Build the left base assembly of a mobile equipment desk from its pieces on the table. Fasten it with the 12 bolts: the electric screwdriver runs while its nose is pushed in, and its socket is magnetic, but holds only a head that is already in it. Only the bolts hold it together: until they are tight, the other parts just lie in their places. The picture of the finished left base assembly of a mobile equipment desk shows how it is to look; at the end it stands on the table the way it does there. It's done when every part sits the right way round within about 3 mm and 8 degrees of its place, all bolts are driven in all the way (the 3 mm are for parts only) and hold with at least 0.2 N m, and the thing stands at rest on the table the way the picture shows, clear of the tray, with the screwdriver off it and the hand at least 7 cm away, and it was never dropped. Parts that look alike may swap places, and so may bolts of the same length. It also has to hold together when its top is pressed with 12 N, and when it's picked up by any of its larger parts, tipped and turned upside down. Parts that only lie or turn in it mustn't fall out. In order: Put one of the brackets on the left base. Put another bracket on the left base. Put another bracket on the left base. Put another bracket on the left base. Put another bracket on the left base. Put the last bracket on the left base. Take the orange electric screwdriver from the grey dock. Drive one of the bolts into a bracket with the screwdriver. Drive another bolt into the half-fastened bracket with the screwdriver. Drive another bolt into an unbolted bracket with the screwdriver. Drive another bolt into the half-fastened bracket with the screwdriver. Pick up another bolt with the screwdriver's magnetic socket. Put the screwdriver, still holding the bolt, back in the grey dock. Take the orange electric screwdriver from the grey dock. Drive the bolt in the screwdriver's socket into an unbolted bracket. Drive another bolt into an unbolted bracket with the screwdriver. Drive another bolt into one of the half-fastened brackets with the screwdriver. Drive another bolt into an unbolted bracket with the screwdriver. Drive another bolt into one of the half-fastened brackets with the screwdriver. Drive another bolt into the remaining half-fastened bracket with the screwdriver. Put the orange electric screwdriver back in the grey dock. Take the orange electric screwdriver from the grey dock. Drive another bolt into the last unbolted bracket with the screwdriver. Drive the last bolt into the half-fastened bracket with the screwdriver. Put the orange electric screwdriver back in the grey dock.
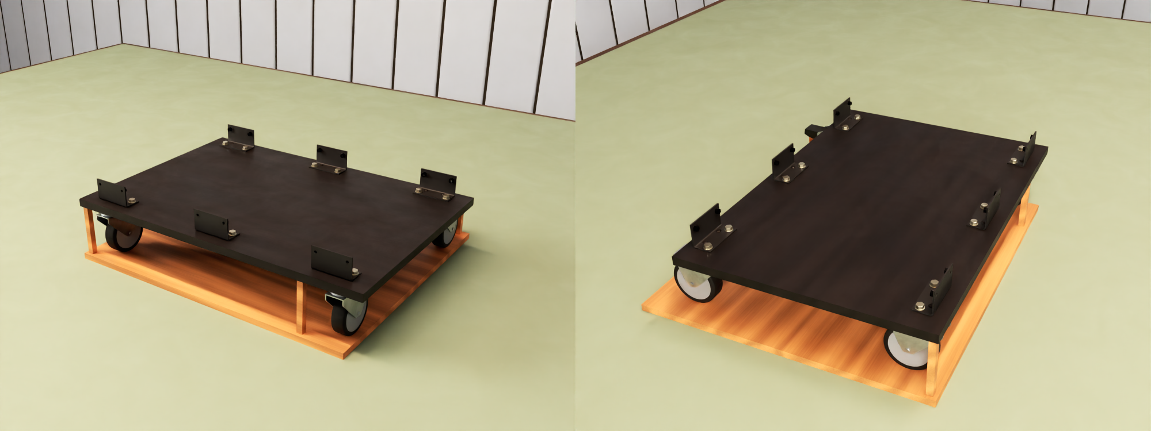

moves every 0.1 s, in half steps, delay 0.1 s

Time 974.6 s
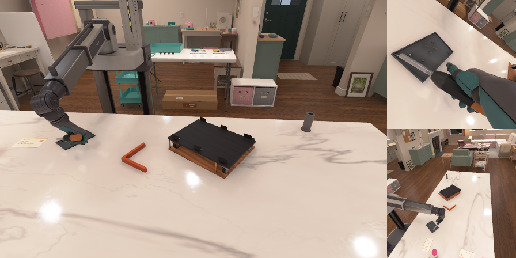C531 R372635432489593466554534577000t566596579i521540586m505532579r489531574l472538572e364572450

R497502497
hold
hold
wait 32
R494500501
R489508505
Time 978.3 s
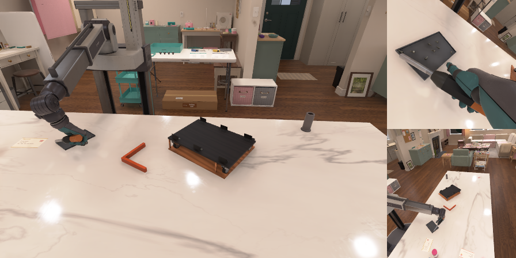C531 R372636432490593466551535579000t566596579i521540586m505532579r489531574l472538572e364573449

R483514508
R481516508
R484514510
R492508510
R498502509
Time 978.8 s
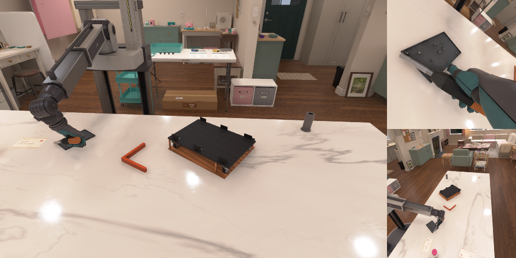C531 R368640433490593466551534579000t566596579i521540586m505532579r489531574l472538572e361576451

R501498506
hold
hold
R502496502500500500500
R508492500500498500500
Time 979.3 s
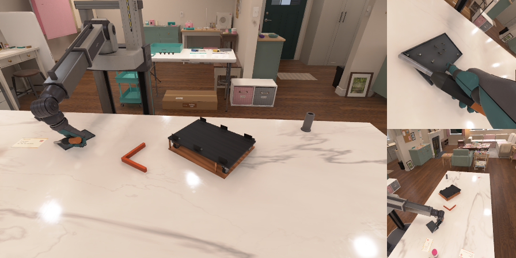C531 R368640435490593466550535579000t566595579i521540586m505532579r489531574l472538572e361577452

R517490504500494498500
R524490513500488498500
R525490519500484500500
R526490523500480500500
R526492523502480500500
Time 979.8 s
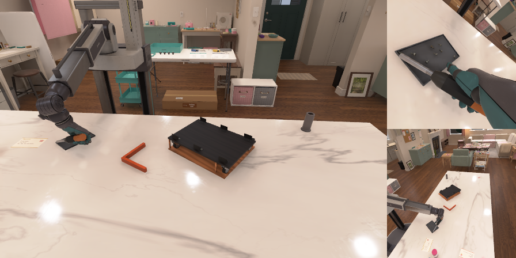C531 R374638437493593465543535583000t566595579i521540586m505532579r489531574l472538572e366575454

R524490523502480500500
R519490520500484500500
R511494512500492500500
hold
hold
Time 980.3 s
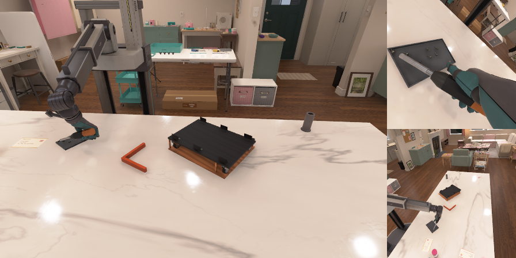C531 R380637442498593464530535589000t566595579i521540586m505532579r489531574l472538572e372573459

hold
hold
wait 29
B499500500
B493504500
B481511500
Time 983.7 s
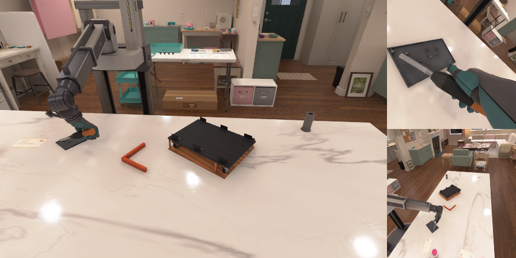C531 R380637443499593464530534589000t566595579i521540586m505532579r489531574l472538572e372574459

B469518499
B461522499
B458523500
B461522500
B470517499
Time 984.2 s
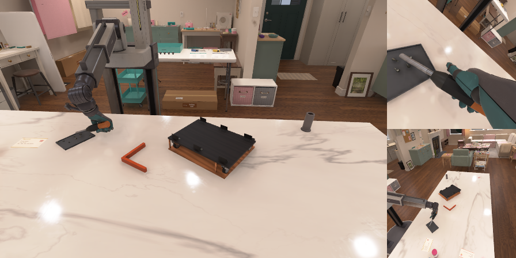C531 R392637460498593464530535589000t566595579i521540586m505532579r489531574l472538572e383574474

B483510499
hold
hold
hold
hold
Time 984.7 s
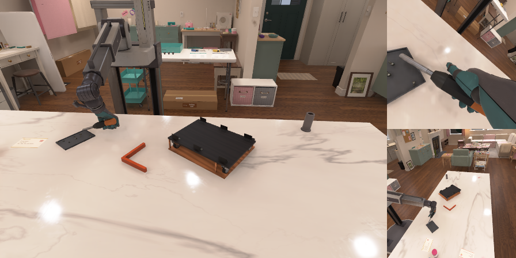C531 R395637466498593464531534589000t566595579i521540586m505532579r489531574l472538572e388574482

hold
hold
R498498500
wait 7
R499496496500502500500
R495496487500512500500
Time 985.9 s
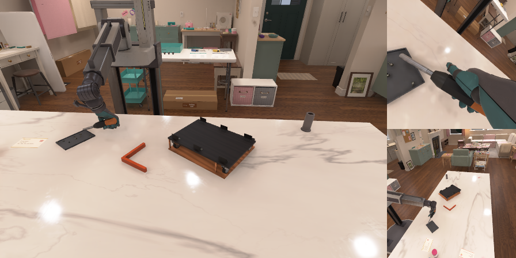C531 R396637466498593464530535589000t566595579i521540586m505532579r489531574l472538572e388574482

R490498476500520500500
R489500472500522500500
R489498472500524500500
R485496469500530500500
R479498464500536500500
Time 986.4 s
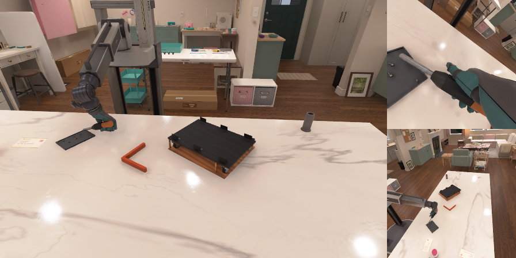C531 R394637460492593465545535582000t566595579i521540586m505532579r489531574l472538572e385574477

R475496461500538500500
R473494461500538500500
R469494464500538502500
R465496465500540502500
R464496469500538500500
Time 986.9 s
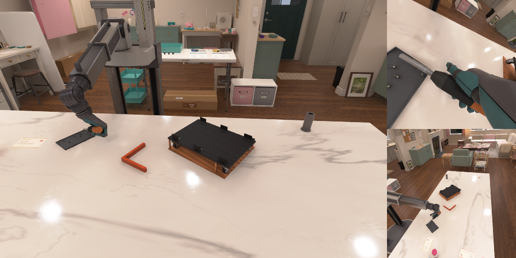C531 R387636450480593470571535561000t566595579i521540586m505532579r489531574l472538572e378574469

R461494472500538500500
R460494476498538500500
R458496479500538500500
R457496481500538500500
R457496483500538500500
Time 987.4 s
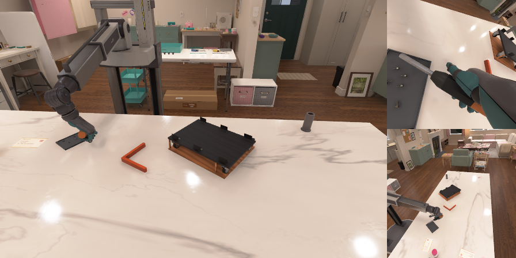C531 R376636443471593480588534532000t566595579i521540586m505532579r489531574l472538572e367573465

R456496487500538500500
R455498492500538500500
R454498494498538502500
R452498497500538502500
R455498500500540500500
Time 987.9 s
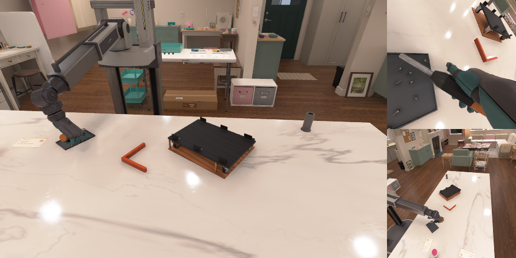C531 R364636440465593491594535498000t566595579i521540586m505532579r489531574l472538572e357573466

R454498504500540500500
R455498510500538500500
R458500512500536500500
R458500514500538502500
R460498515500538502500
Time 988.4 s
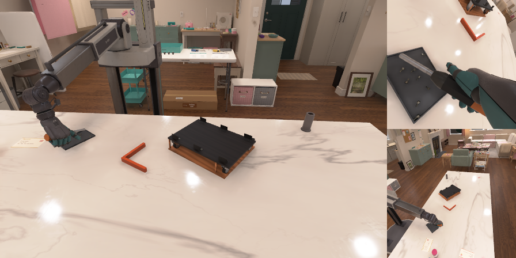C531 R350636442465593506585535461000t566595579i521540586m505532579r489531574l472538572e346573472

R461494519500538500500
R463494525500538500500
R465494528500538500500
R468494530500538500500
R471496533500538502500
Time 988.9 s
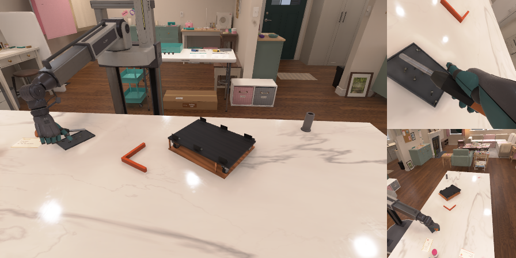C531 R341635448469593517568535435000t566595579i521540586m505532579r489531574l472538572e340572479

R475498534500538502500
R477498536500538500500
R480498539500538500500
R483500541500538500500
R485500542500538500500
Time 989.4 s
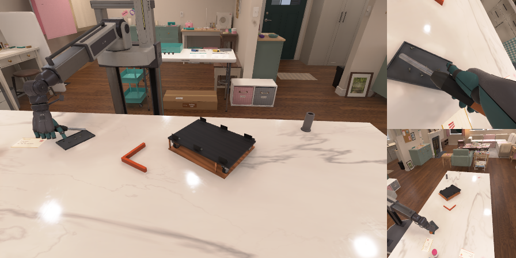C531 R334635458477593527540535415000t566595579i521540586m505532579r489531574l472538572e338572490

R487500542500538500500
R489500541502538502500
R493500543502538502500
R496498544500538500500
R502498545500538500500
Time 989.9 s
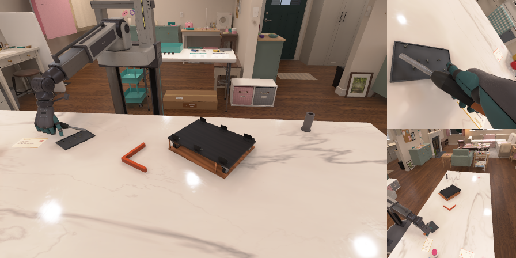C531 R332636470488593534506535407000t566595579i521540586m505532579r489531574l472538572e338572502

R506500544500538500500
R510500543500538500500
R514500542502538500500
R518498541502538502500
R520498543500538502500
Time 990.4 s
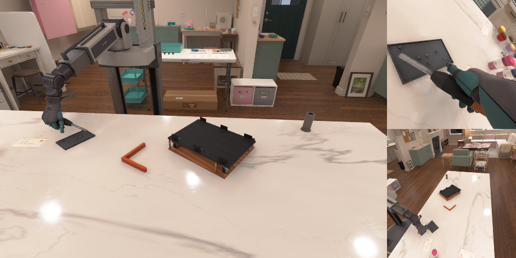C531 R334636482501593536472534410000t566595579i521540586m505532579r489531574l472538572e343572514

R520498543500538500500
R521500538500536500500
R521500530500530500500
R517500521502524500500
R516498517502520500500
